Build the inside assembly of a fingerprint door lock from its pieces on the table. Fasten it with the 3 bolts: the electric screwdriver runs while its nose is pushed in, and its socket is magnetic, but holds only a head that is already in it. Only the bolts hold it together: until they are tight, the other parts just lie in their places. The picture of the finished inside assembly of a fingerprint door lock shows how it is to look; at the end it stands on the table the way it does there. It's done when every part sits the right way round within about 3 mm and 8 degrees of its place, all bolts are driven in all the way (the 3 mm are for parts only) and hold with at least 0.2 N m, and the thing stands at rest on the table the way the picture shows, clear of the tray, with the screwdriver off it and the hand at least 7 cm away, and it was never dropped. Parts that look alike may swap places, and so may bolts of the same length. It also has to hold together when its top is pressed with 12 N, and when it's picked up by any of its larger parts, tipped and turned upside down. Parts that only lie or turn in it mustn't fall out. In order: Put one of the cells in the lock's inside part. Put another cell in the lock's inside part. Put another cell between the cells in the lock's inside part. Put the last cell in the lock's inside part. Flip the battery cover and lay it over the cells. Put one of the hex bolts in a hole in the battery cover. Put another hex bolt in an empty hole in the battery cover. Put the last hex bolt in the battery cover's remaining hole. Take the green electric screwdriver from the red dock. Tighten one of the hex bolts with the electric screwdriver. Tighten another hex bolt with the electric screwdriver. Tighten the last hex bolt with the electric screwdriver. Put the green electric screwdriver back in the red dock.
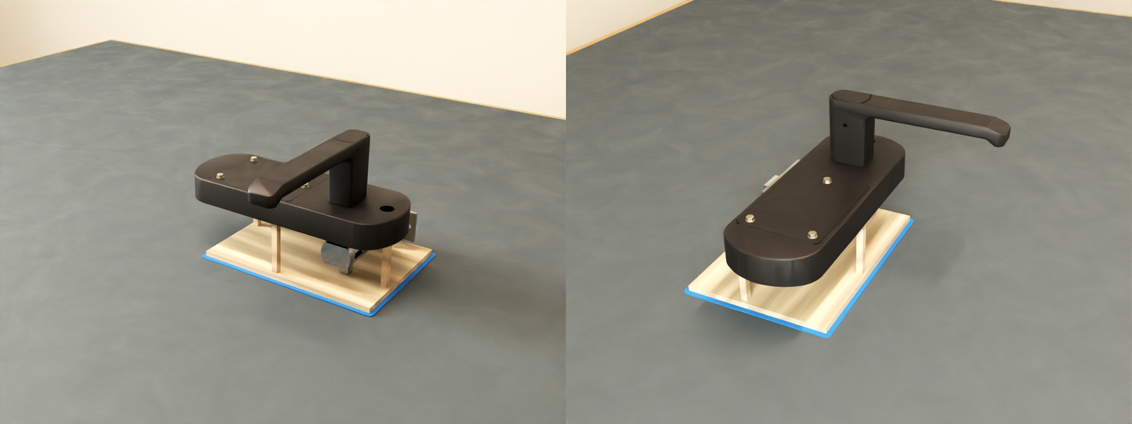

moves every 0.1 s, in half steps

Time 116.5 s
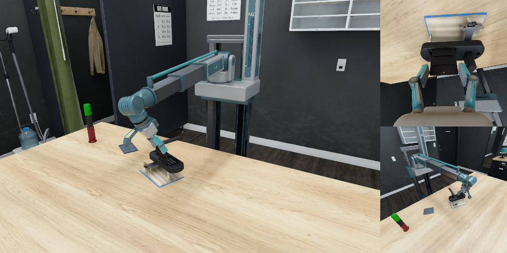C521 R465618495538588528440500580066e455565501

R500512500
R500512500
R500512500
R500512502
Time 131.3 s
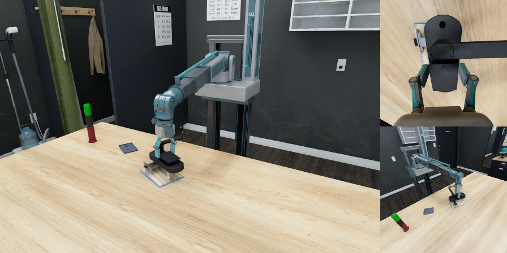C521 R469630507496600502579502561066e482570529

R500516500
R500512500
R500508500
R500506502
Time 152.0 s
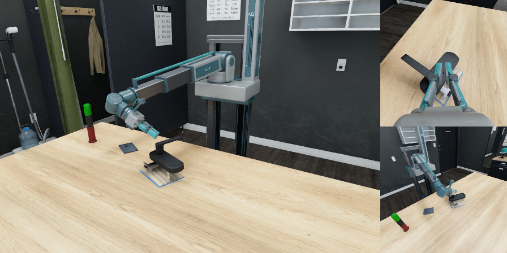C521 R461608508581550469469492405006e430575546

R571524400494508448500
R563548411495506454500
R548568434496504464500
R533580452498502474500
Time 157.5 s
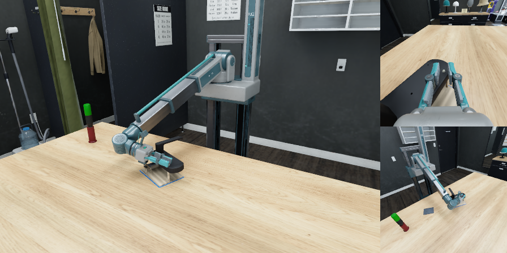C521 R473632491591522465464499407018e435612529

hold
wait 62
R500496500
R500488500
R500476502
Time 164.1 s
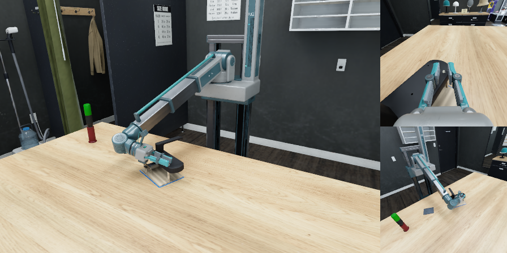C521 R473631491591522465464498407019e435611529

R499460504502500502500
R492440511507502503500
R480422525517504507500
R463414548530506513500
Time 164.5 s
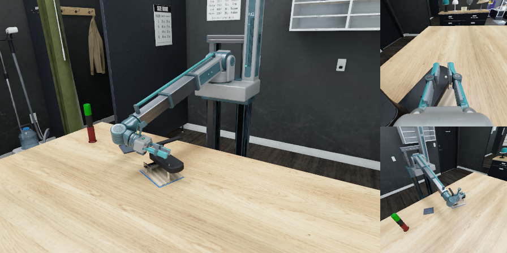C521 R471621493590527465463503407019e434602531

R446422571543510518500
R433442591552516522500
R425464603557520528500
R422486607559524529500
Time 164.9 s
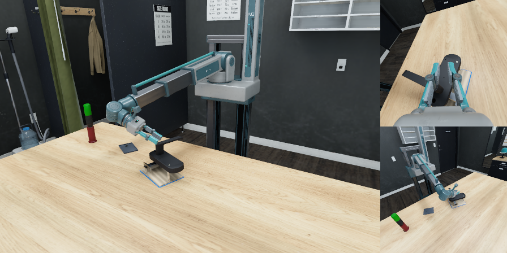C521 R461612506583545468455521413019e430582543

R420504608560528531500
R418516610558532531500
R418524612556534532500
R419528616552536532500
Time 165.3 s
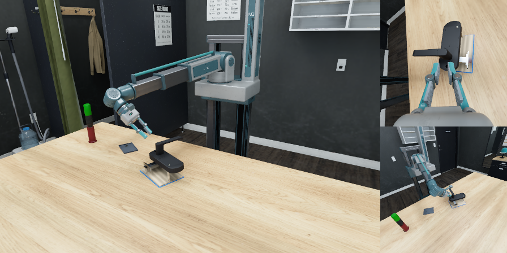C521 R446614527566571474434538436019e426572557

R419532614550538535500
R420538610548540535500
R419542604544542536500
R419550602540544536500
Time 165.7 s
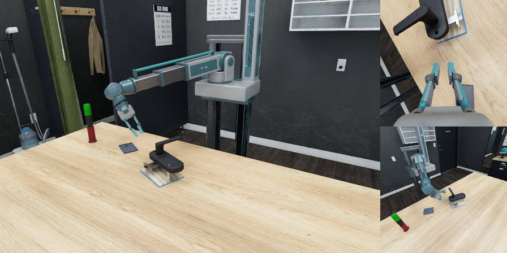C521 R433620545545588482414537464019e425568570

R420554599536544539500
R423558601534544539500
R426562599530544538500
R426568597528544536500
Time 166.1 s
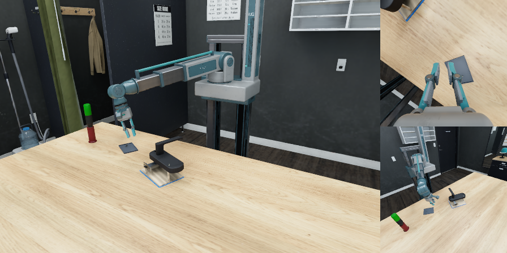C521 R420629562522597491403522494019e426570581

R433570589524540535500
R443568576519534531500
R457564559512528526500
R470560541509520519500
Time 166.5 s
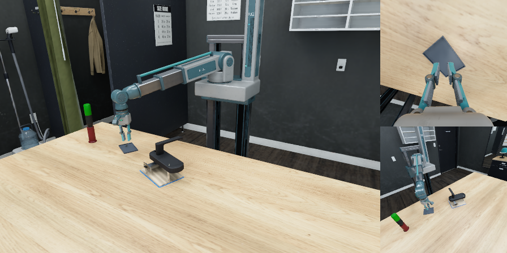C521 R410640574504600499401505515019e427578589

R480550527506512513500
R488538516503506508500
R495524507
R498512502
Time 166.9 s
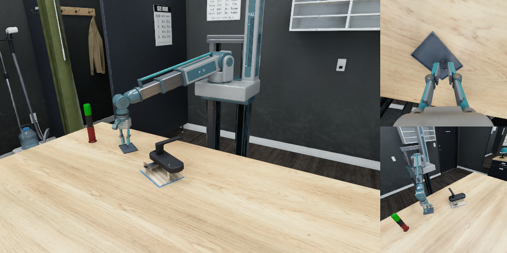C521 R408647577500600500402500519019e428584591

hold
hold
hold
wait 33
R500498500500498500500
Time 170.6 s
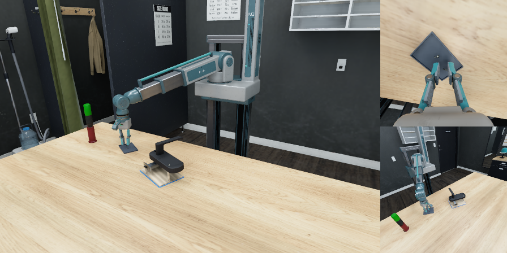C521 R408647577500600500402500519019e428584591

R500492500500492500500
R502490502500480500500
R503488504500468500500
R505490505500452500500
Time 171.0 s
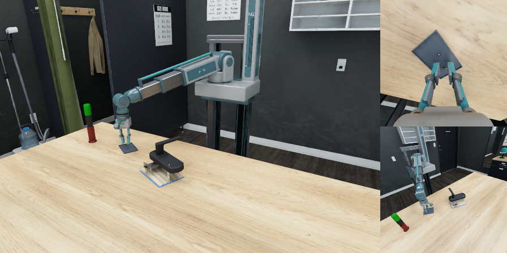C521 R409645577500600500400500507019e428583591

R505492507500440500500
R505494507500430500500
R505496507500424500500
R505498507500422500500
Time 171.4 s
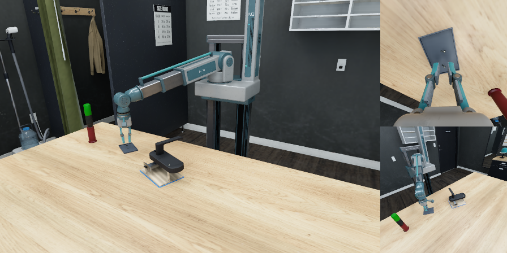C521 R409644578500600501404500473019e429582592

R505498507500422500500
R505500507500420500500
R505502507498420500500
R505504507498422500500
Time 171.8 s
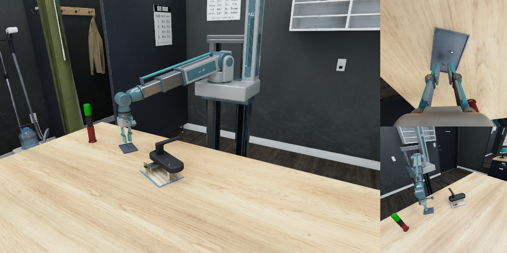C521 R410644580499600500430500429019e430582593

R505504507500424500500
R503506506500430500500
R503508506500438500500
R503508506500448500500
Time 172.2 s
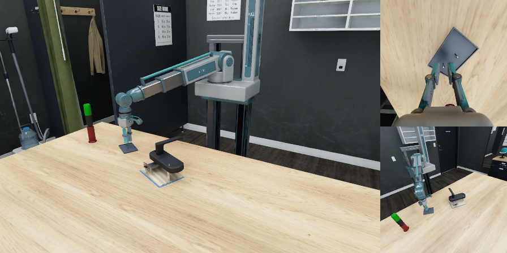C521 R411645581499600500463500407019e431583594

R503508506500458500500
R503508504500470500500
R502508502500480500500
hold
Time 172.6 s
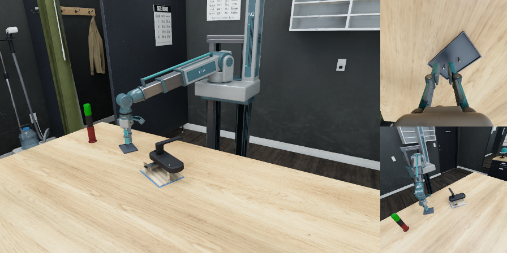C521 R411647581499600500479500402019e431584595

hold
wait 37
R500498500500498500500
R500494498500494500500
R500488498500484500500
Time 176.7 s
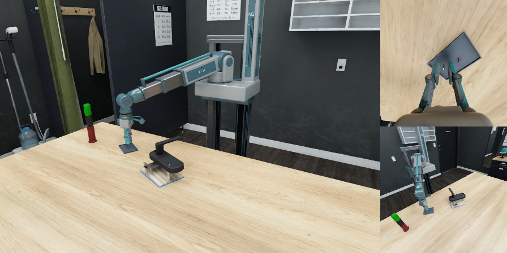C521 R412646581499600500481500402019e431584595

R499486496500472502500
R499486496500458502500
R497488494501442504500
R497488492501432504500
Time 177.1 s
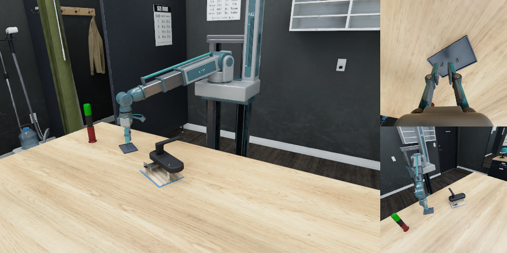C521 R411644581498600500503500400019e432582594

R497490492501424506500
R499490492501422506500
R497492492501420506500
R497494492503418506500
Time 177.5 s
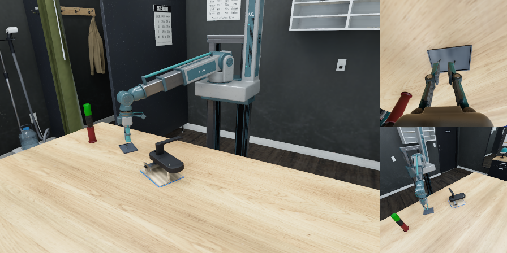C521 R411642579495600499545501411019e433580593

R497496492503418508500
R496496490505418507500
R498496490505420507500
R498496490505420505500
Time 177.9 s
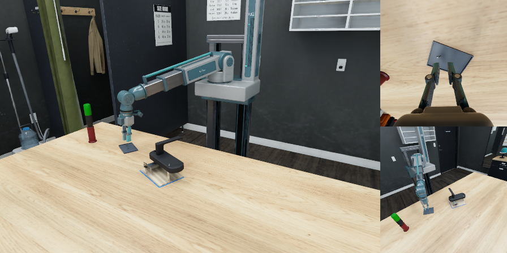C521 R410642578492600499581506442019e434580592

R499498492505420505500
R499498492507420507500
R498500490507418507500
R498500490507418507500
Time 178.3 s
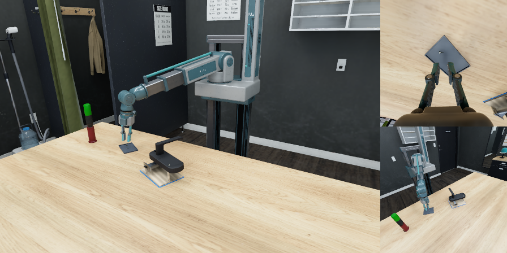C521 R410641576489599498598510484019e436580591

R499502492509420507500
R499502492509420509500
R499502492509420509500
R499502492511420506500
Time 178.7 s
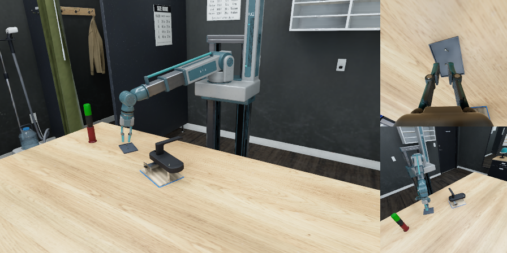C521 R410642575486599498594514531019e437580591

R497502492511420506500
R497502492511420508500
R497504492511420508500
R499504492513420508500
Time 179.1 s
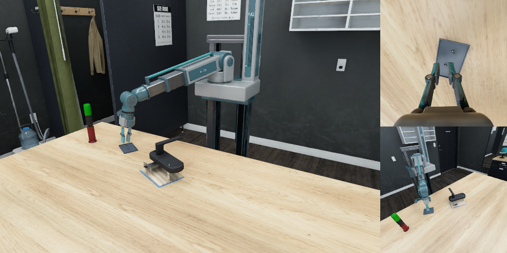C521 R409642574483598497570514570019e438581590

R499506492515420508500
R498506490515420508500
R499506492515422508500
R499508494513428508500
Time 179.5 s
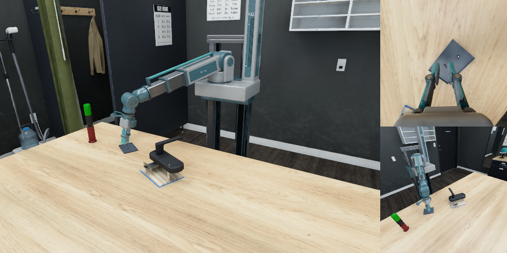C521 R409643572480598497530509595019e440582589

R497508494513434506500
R497510494511444506500
R497510494511454504500
R499510496507466503500
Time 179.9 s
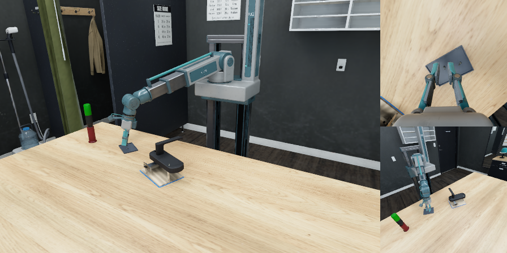C521 R408645571477597497496502600019e441583588

R500510498505476503500
R500508498502486502500
R500506500
hold
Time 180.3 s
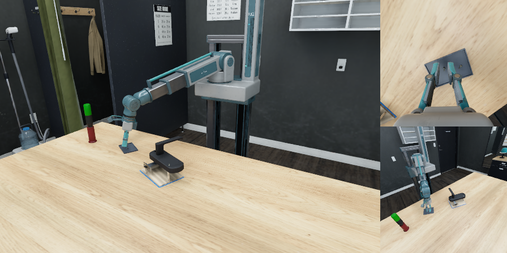C521 R408646571476597496485500599019e441585588

hold
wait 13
R500502500500500500493
R500506500
R502510500
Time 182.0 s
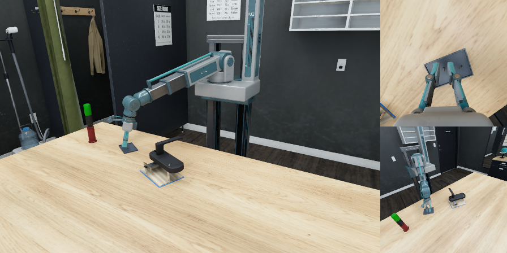C521 R408647571476597496485500599013e441585588

R502516502
R502520502
R500520502
R500516500
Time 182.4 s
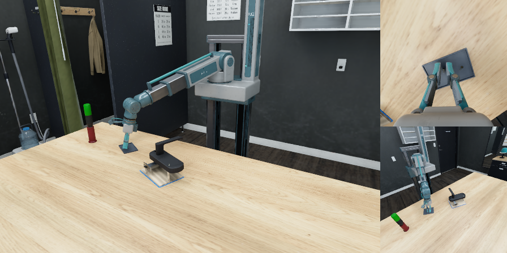C521 R409650571477597497485500599012e441588588

R500510500
R500506500
hold
R500502500500500500489
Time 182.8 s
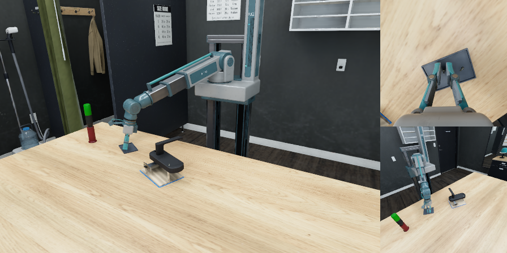C521 R409651571476597496485500599012e441589588

hold
hold
hold
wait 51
R500498500
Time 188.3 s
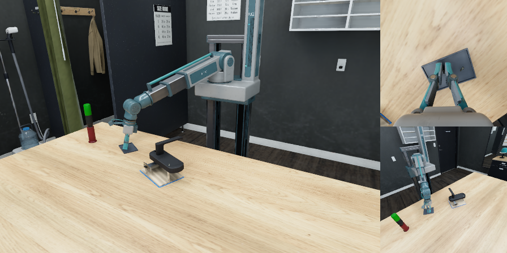C521 R409651571476597496485500599006e441589588

R500494500
R500488500
R502478498500500502500
R511464490499500506500
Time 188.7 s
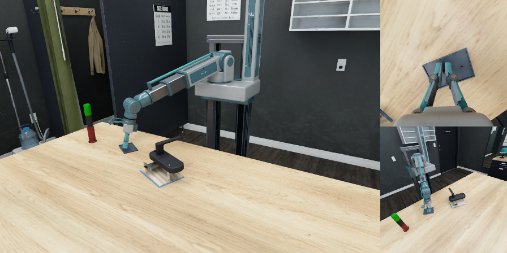C521 R409648571476597497485500599006e441587588

R524446474498500514500
R540432459498500525500
R556422443497500535500
R568418431494500541500
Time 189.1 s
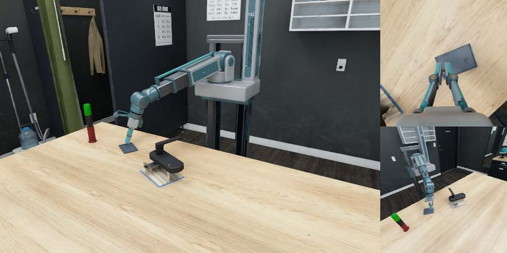C521 R416637564462592495485499599006e452580584

R575416423493500546500
R576418419493500548500
R578420419493500548500
R580426419494502550500
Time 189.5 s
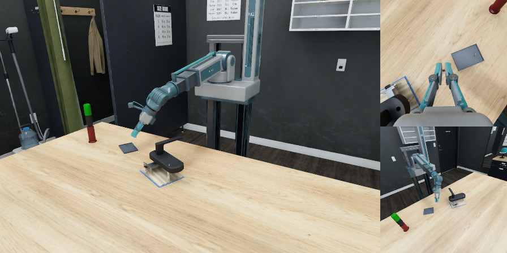C521 R429623550439579492485498599006e475574576

R584430418492502550500
R586436416492500552500
R584442414492500554500
R585450410492500554500
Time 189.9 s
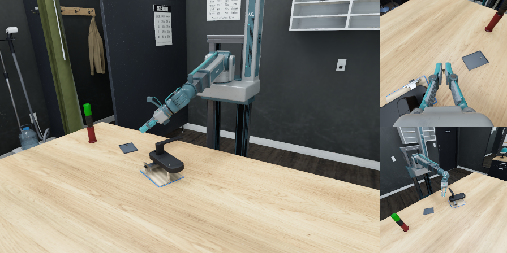C521 R443612537419557490486499599006e497575566

R590458403493500556500
R594468400493500556500
R598484400493500558500
R593508407493502556500
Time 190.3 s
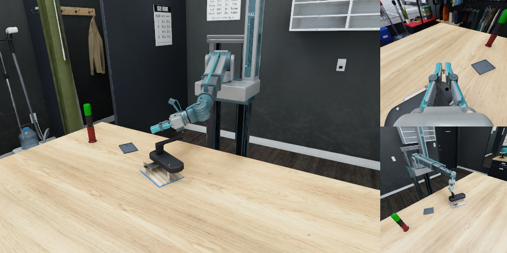C521 R459607520405528488487499599006e516583553

R586542416494500550500
R571568434494500539500
R550586456496500527500
R531586475497500517500
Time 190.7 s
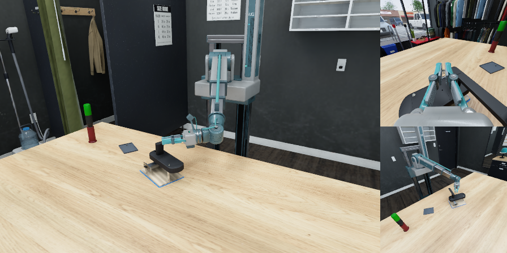C521 R470618510401506488487499599006e529603541

R515578490
R505562495
R500544500
R500526500
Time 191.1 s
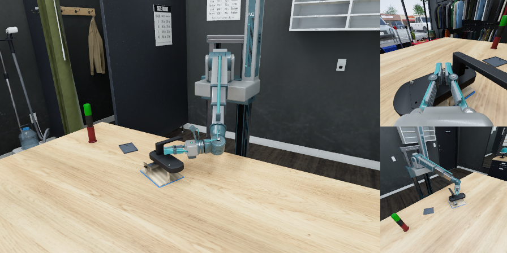C521 R471628509401504487487500599006e530615539

R500514500
hold
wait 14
R500502500
R498504500
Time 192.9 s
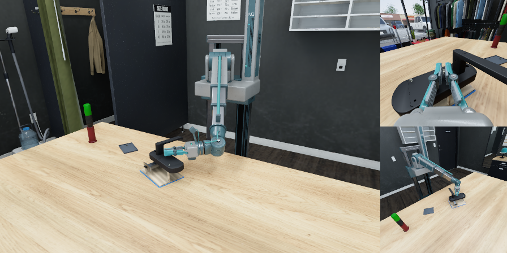C521 R471630509401504487487499599006e530617538

R498506500
R498508500
R500510500
R500508500
